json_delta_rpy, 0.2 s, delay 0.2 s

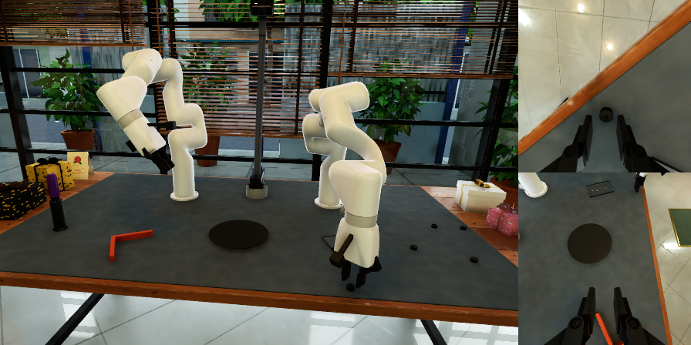R 469 -244 270, 0 58 -82, 100 0 0, 25. L 658 321 47, 0 0 -100, -64 -77 0, 33. Camera 1378 137 528, -95 -9 -29, -10 100 2

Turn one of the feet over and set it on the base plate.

{"left": {"position": {"x": 0.4, "y": -0.5, "z": -4.6}}}
